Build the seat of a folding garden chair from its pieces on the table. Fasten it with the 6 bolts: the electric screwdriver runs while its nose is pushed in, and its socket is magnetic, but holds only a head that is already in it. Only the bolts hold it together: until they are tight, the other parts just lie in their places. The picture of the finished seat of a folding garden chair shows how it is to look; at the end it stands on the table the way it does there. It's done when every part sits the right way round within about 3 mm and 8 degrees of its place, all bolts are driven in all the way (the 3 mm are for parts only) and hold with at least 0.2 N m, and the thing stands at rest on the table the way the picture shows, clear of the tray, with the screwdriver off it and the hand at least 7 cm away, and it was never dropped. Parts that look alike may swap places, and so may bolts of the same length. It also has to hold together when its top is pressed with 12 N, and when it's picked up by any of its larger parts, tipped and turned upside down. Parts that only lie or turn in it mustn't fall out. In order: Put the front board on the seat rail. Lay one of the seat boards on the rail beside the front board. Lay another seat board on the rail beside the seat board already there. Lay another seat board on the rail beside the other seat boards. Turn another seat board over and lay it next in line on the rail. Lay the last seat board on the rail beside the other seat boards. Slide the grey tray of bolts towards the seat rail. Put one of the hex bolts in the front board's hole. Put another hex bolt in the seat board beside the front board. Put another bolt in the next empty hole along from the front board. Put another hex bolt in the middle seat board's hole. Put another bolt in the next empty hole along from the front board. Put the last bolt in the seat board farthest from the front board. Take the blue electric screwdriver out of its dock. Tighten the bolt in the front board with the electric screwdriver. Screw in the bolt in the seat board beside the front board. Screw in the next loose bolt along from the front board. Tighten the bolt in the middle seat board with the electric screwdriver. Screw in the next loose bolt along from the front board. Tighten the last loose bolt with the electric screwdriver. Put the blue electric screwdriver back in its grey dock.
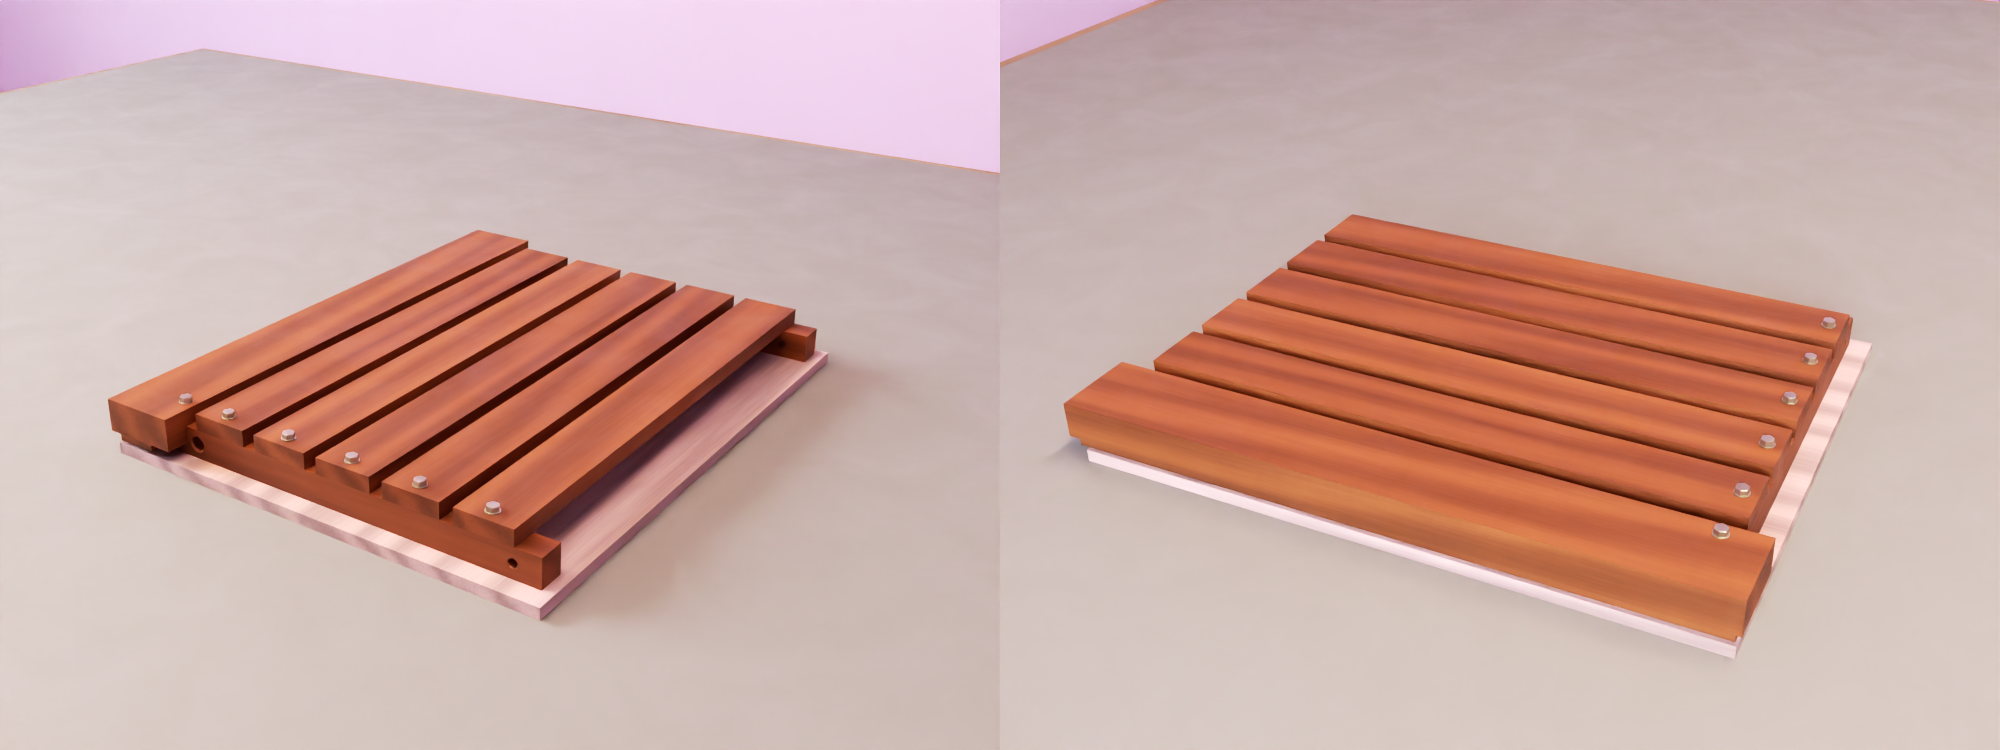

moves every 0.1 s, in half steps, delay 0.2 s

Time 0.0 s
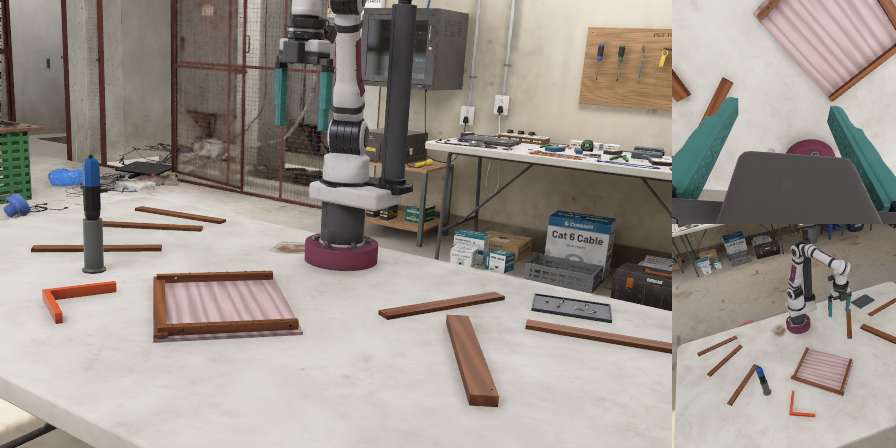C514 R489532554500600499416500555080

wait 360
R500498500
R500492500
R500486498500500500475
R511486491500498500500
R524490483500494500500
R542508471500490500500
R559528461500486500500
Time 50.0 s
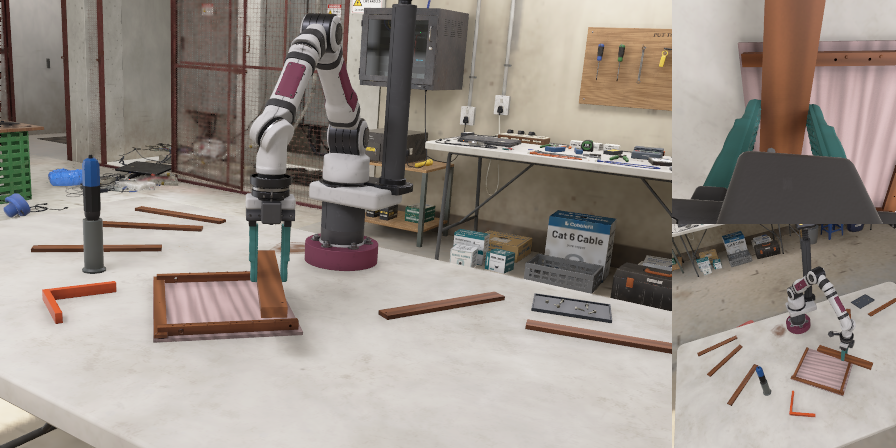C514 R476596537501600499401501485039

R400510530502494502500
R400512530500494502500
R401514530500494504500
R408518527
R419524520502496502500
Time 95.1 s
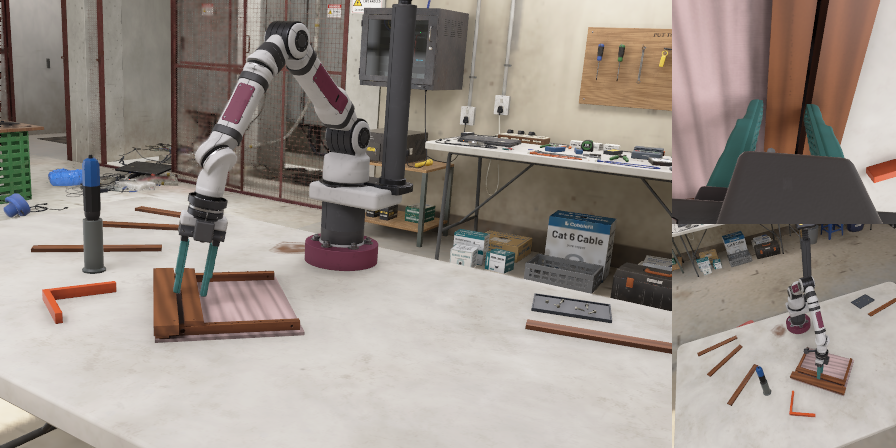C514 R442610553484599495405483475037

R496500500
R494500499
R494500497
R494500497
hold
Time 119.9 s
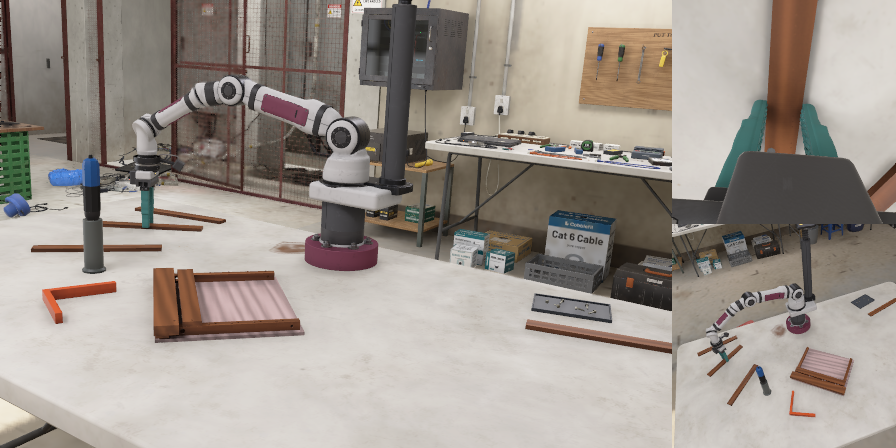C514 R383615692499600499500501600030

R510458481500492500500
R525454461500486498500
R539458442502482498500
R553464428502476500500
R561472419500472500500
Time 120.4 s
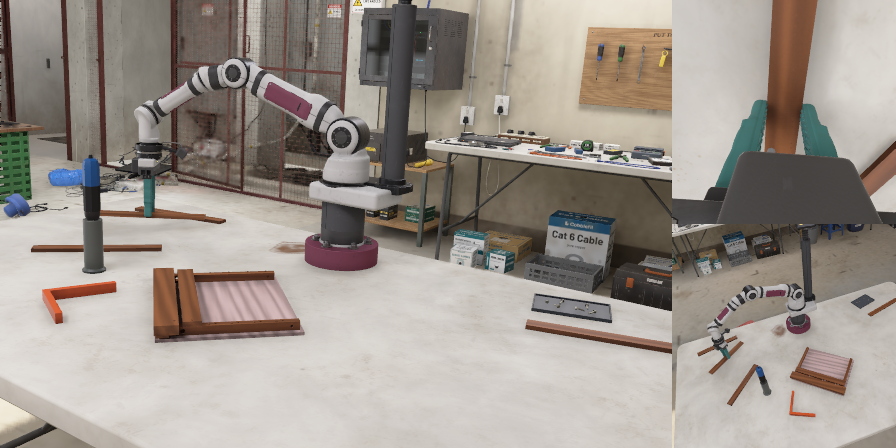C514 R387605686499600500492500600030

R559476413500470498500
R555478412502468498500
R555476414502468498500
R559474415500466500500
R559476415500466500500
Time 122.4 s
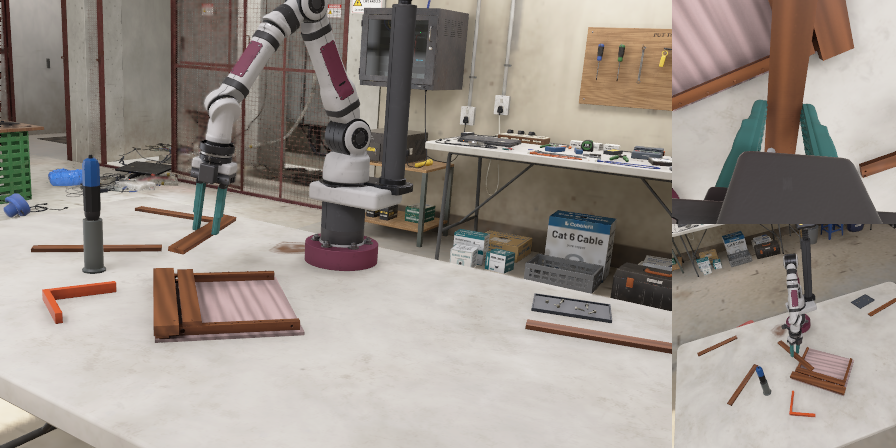C514 R442591591487599502402487516030

R522522392498464502500
R525524398498466502500
R525530410498470502500
R521536426498476502500
R514540449498484502500
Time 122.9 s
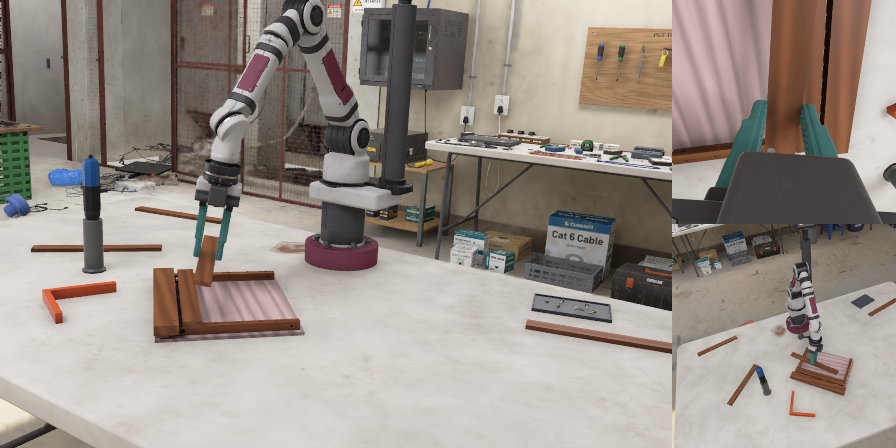C514 R448597564485599498402485485030

R507536473496492501500
R503528488
R500518498
R498508500500500500500
hold
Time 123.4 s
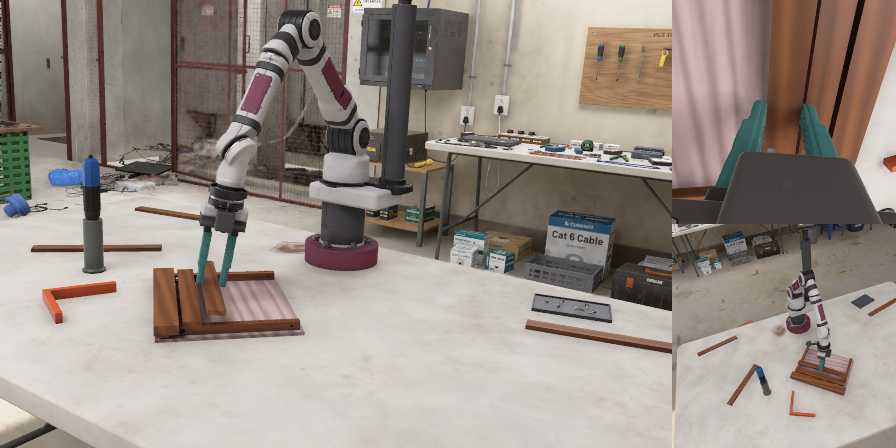C514 R451606555484599495404484476030

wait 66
R500502502
R500506504
R500510504
R500512502
R500510502
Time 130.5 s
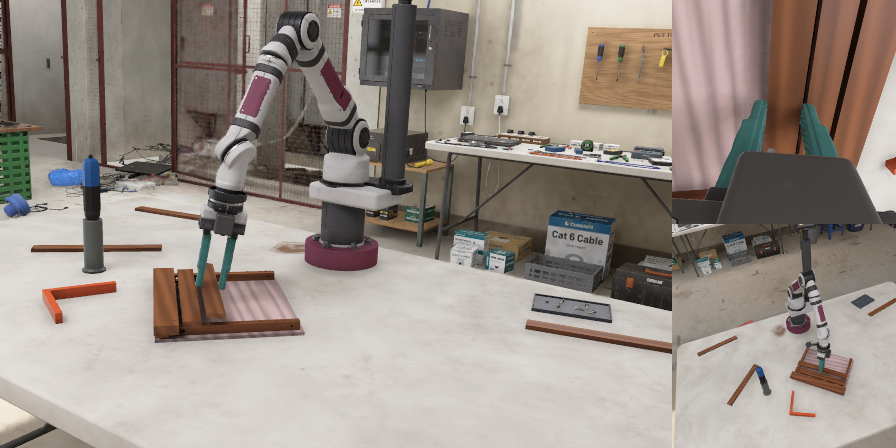C514 R451607556484599495404484476030

R500508500500498500514
R500504500500498500507
hold
hold
hold
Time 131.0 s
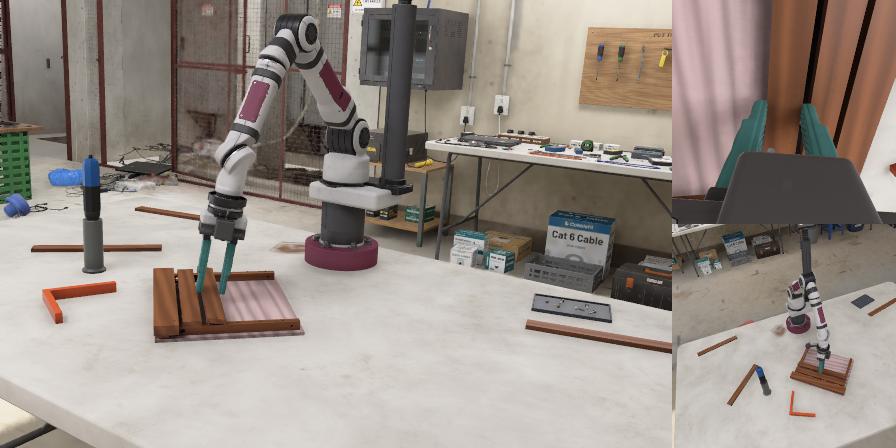C514 R451609556485599495405484475032

hold
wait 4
R498502500
R494502497
R494500497
R496500498
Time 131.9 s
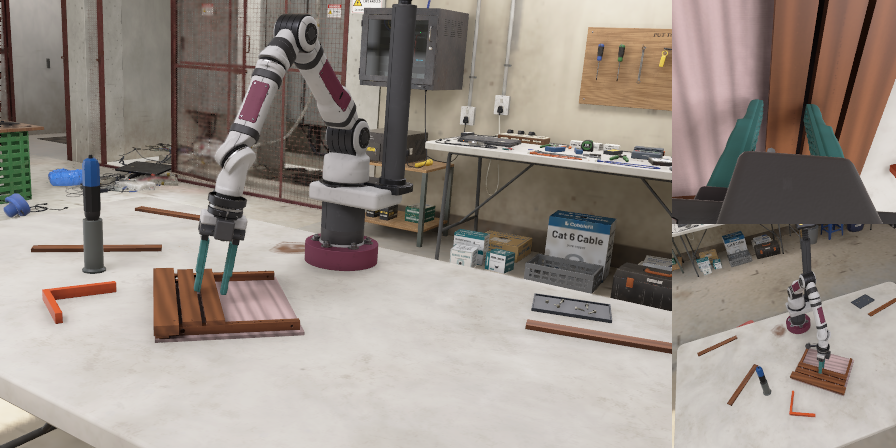C514 R450610556485599495405484475037

R498500500
R498500500
hold
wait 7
R500498500
R502496500
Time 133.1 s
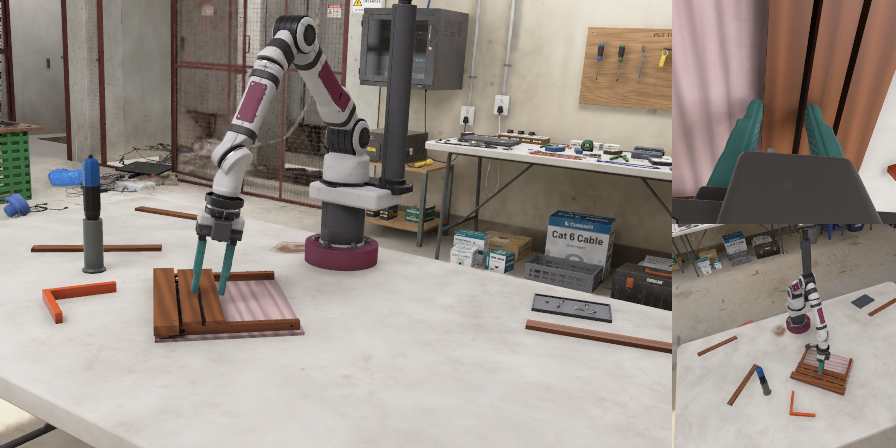C514 R449610556485599495405484475037

R504492500
R504484500
R504478502
R504482502
R504488502
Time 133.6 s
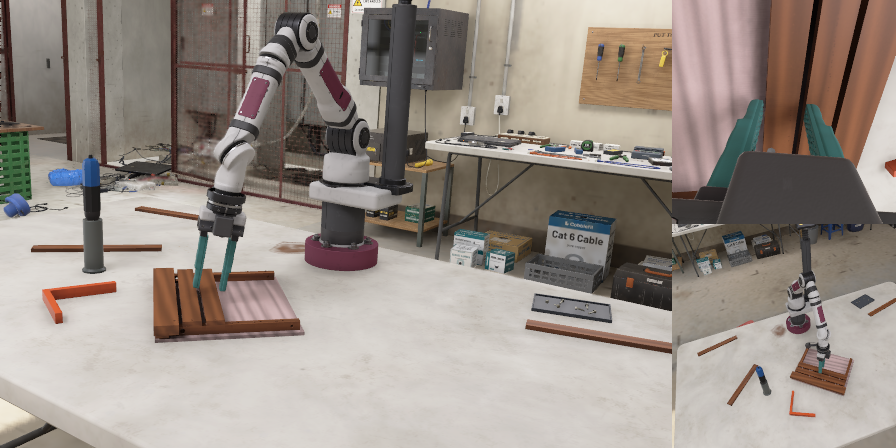C514 R450607556484599495405484475037

R502494500
hold
hold
hold
hold
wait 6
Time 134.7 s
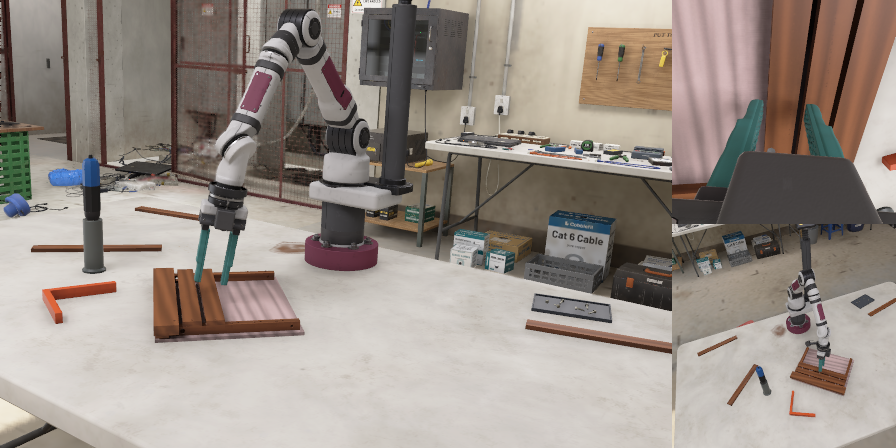C514 R451605556485599495405484475037

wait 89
R500496500
R500488500
R495480507500504500509
R486470518500510500500
R471466537500518498500
R454468559500528498500
R444476574498536498500
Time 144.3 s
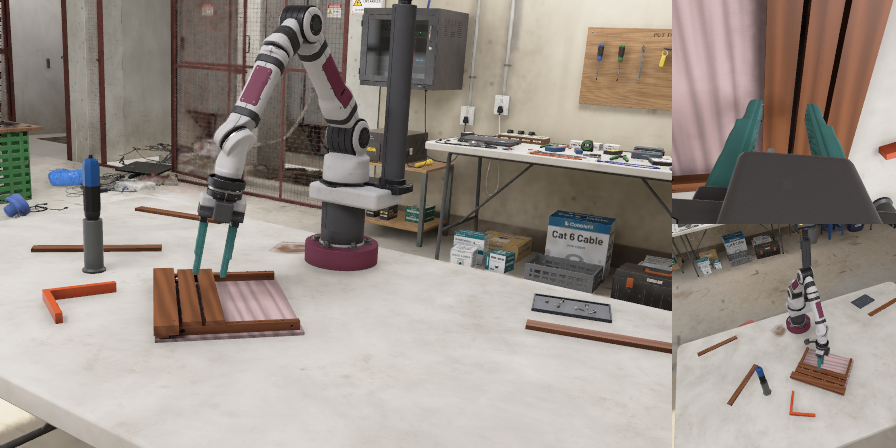C514 R449601558484599495404484478045

R443482582500540498500
R445486586500540498500
R445488588500538498500
R446490592500538498500
R448494594500540498500
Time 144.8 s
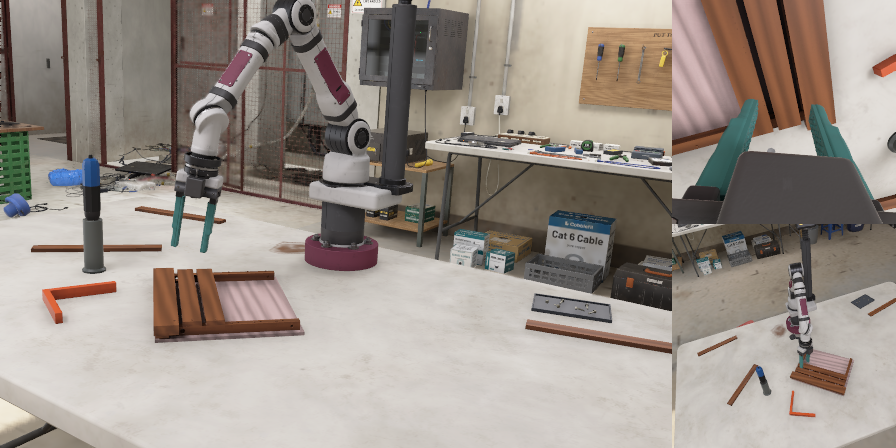C514 R435594576486599498401487509046

R450498594502540498500
R450500594502538498500
R452500597500536498500
R453500599500536498500
R459502600502538498500
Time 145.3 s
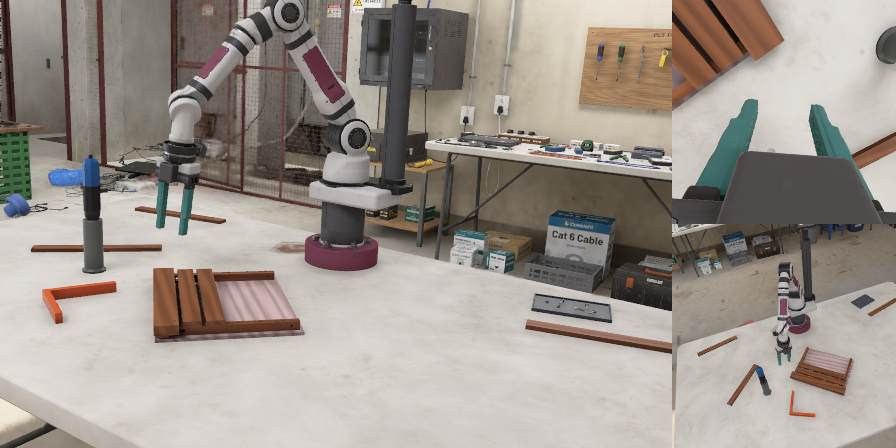C514 R421593600489599501410490543046

R465504602502538500500
R465506602500536500500
R465506604500536498500
R469504605500536498500
R475504606500536500500
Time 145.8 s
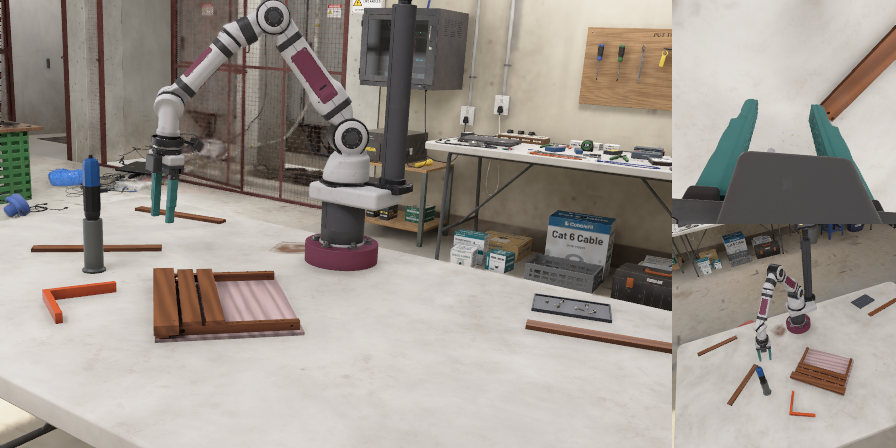C514 R410593626492600502430493571046

R477504606502536500500
R479506606502536498500
R481508604500534498500
R483510603500534500500
R487510603500536500500
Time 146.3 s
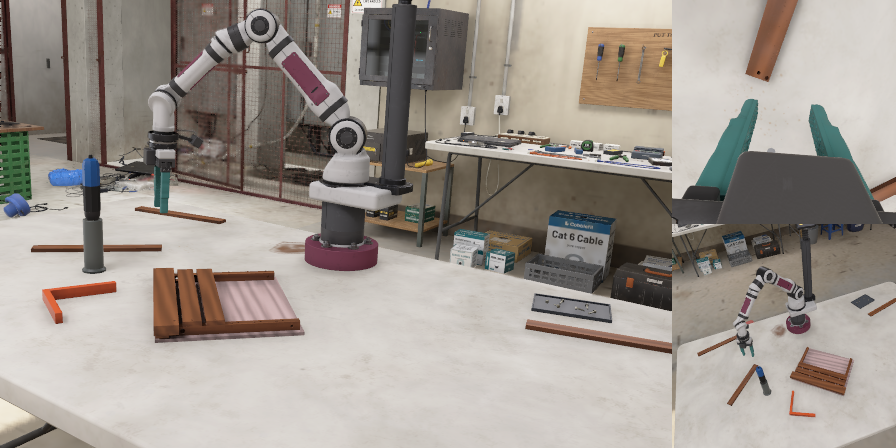C514 R402595654496600503456496590046

R488510607500536500500
R490512608500534500500
R496514608500536498500
R499516607500536498500
R501518607500534500500
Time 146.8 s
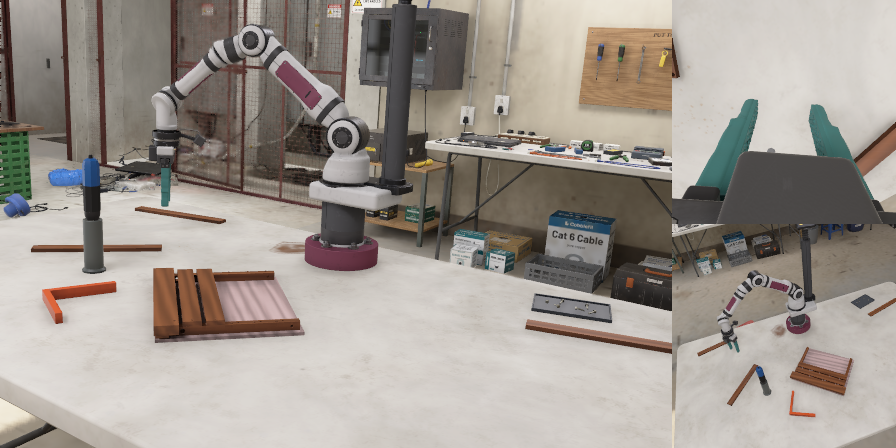C514 R398597682497600501487498599046

R501520607500534500500
R503522605500536500500
R506524599502534500500
R507524592502530500500
R507526573500524500500
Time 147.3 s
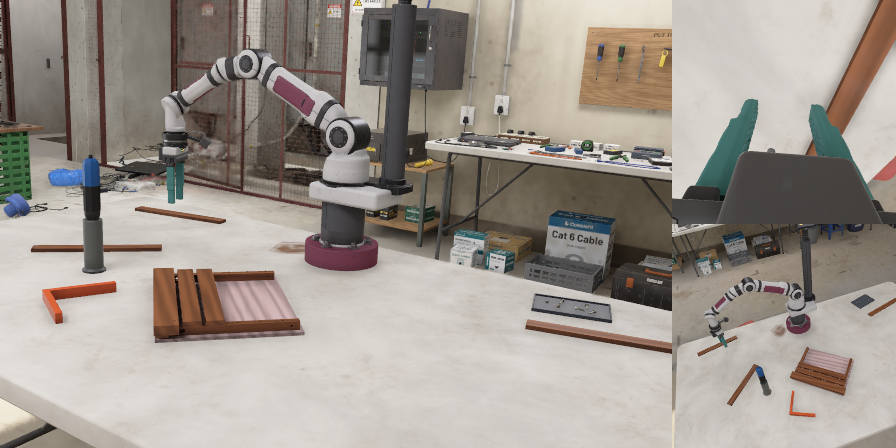C514 R398602710500600500520501598046

R508532549500518500500
R506532529502510500500
R502524512
R501514504
R500506502
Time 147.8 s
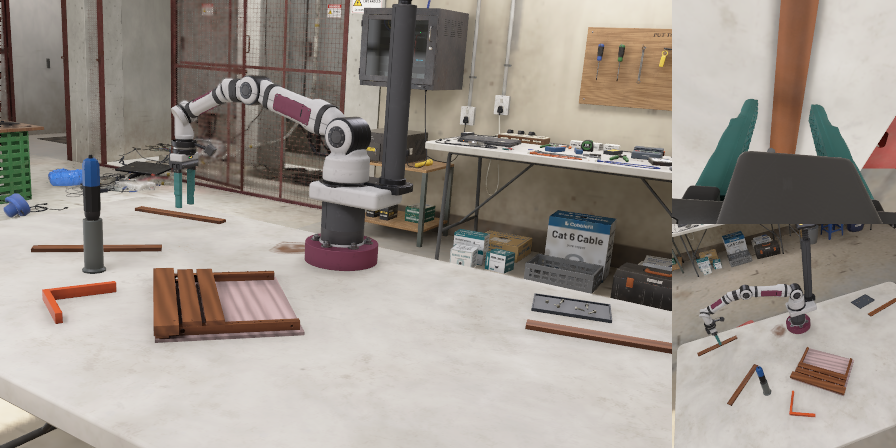C514 R399609726500600499538501592046

hold
hold
hold
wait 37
R500506498
R502512498
